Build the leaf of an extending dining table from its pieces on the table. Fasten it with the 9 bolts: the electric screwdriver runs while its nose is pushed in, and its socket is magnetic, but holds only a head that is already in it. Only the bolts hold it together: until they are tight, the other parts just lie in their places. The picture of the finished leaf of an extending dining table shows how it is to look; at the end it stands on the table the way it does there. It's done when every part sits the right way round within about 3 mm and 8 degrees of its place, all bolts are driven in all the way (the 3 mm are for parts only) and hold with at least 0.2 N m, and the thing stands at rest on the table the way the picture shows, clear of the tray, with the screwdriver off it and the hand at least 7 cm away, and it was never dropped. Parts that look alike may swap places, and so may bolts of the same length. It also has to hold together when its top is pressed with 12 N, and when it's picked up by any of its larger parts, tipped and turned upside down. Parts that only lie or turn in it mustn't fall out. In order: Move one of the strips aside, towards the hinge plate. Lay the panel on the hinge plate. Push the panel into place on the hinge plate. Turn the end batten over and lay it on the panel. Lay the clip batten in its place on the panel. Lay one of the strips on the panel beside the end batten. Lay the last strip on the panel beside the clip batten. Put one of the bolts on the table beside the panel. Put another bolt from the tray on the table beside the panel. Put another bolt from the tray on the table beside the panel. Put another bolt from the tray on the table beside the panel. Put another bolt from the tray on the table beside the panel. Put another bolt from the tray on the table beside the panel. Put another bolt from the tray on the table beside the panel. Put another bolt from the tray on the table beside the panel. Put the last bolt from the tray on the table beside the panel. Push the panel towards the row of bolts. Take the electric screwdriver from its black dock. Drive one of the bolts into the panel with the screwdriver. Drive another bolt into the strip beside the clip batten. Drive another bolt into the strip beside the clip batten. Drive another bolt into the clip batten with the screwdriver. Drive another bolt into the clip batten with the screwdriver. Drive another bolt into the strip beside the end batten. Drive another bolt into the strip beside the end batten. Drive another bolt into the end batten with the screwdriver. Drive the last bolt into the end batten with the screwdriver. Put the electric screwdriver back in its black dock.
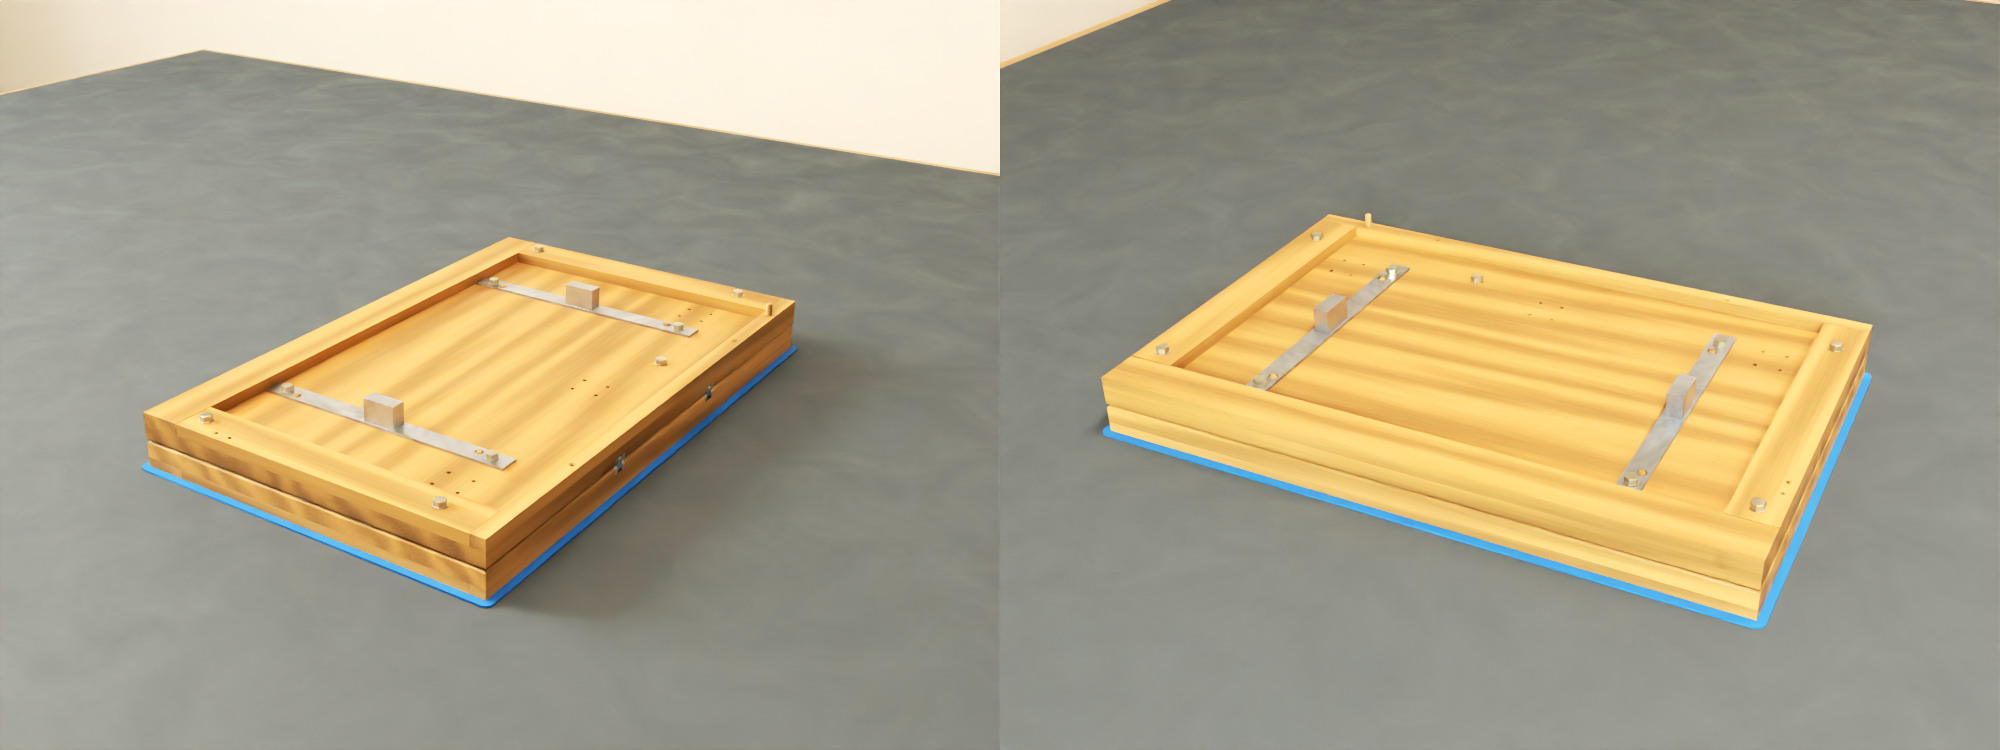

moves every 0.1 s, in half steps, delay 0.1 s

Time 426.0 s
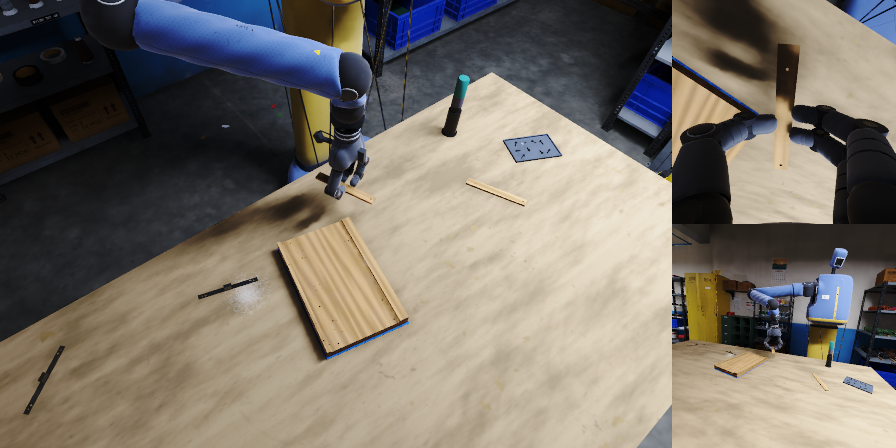C554 R510722436500600500549500587015t500481659i515518660m485518660e407607442

R509492413498476499500
R510492411498474499500
R509492413497474501500
R511492414497474501500
R513494415497474501500t500503498e528498483
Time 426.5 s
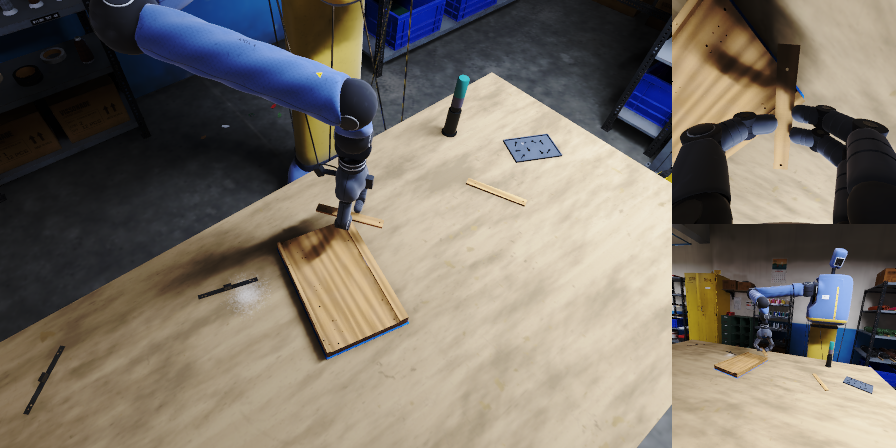C554 R513721410500600501525499597015t500481659i515518660m485518660e413608438

R512494417498476499500
R512496417498476499500
R510500418497474501500m500498499e538496481
R512504418497474501500e545486475
R513502415497474501500
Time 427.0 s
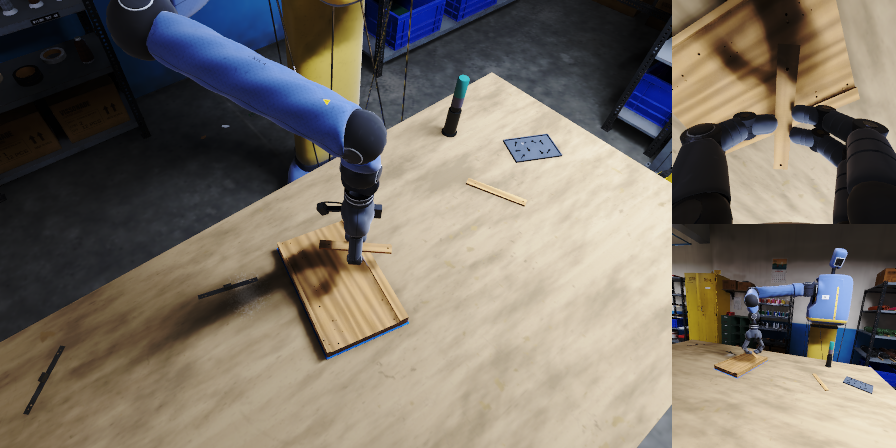C554 R515721390500600501504499600015t500481659i515518660m485518660e421607434

R514502413498474499500
R513500415498474499500
R512504417498476499500
R512504417496476500500e562502480
R513504415496474500500
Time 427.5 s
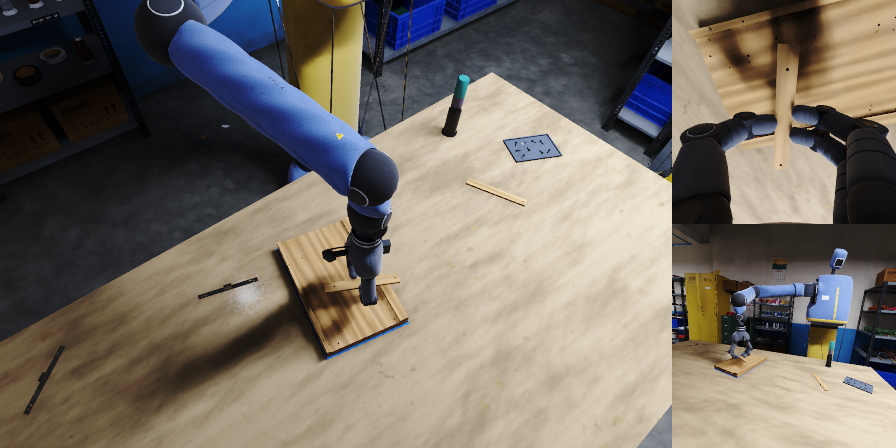C554 R519723364500600501479499598015t500481658i515518660m485518660e437606427

R510504418497476501500
R507512423497478501500
R508514432496480498500
R506520448496484500500
R503522467497490501500
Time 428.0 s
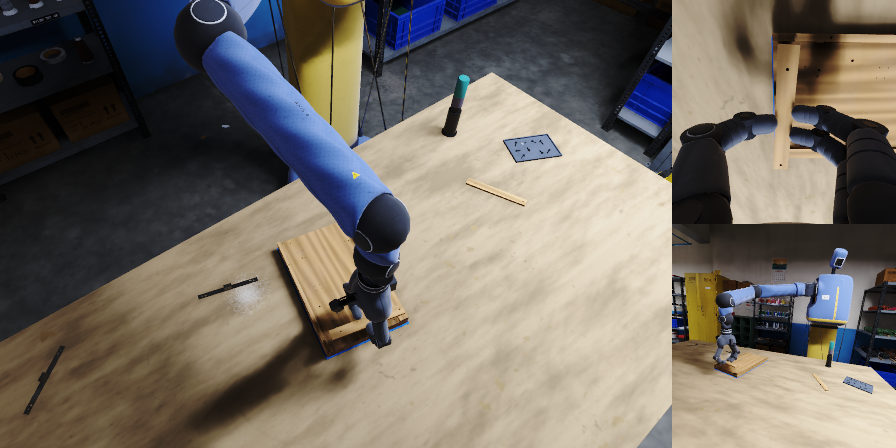C554 R520727344501600501460499592015t500481658i515518660m485518660e454607423

R502522484497494501500
R500520494
R501514503
R502506505
hold
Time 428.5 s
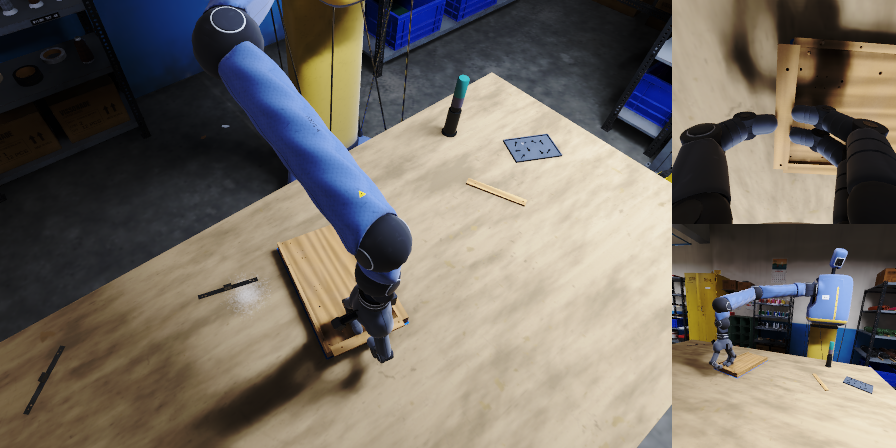C554 R521732342500600500458500591015t500481658i515518660m485518660e458610423

hold
hold
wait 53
Ri500498500
hold
hold
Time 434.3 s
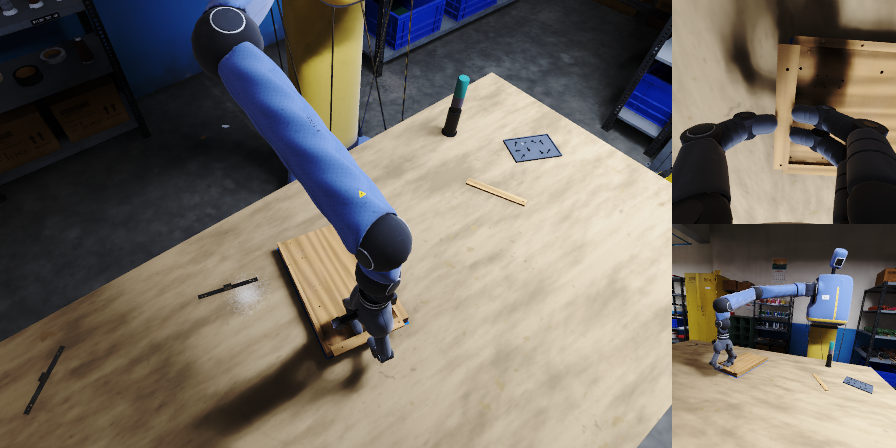C554 R521733342500600500458500591015t500481658i515518660m485518660e458610423

Ri500498499
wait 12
R498496506
R496494509499500502500
R495494513498500504500
R494494515498500504500
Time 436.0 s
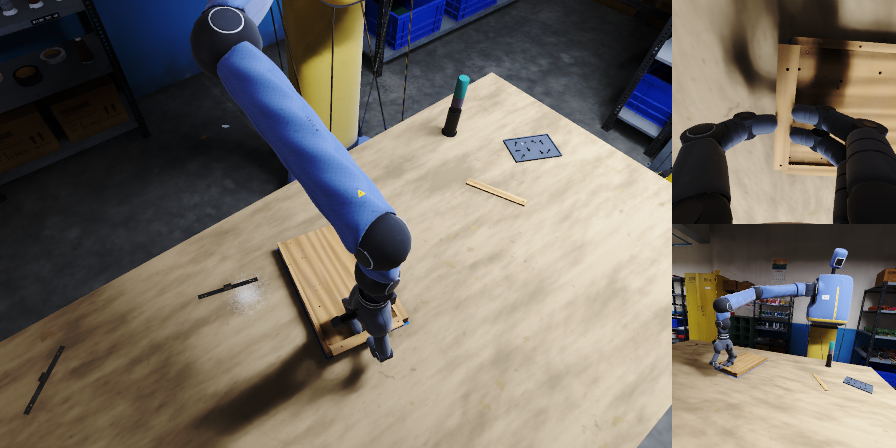C554 R520733342500600500458500591015t500481658i515518660m485518660e457610423

R491494516498500504500
R492494514
R495494511499502502500
R497496507499502502500i500497498
R500500504
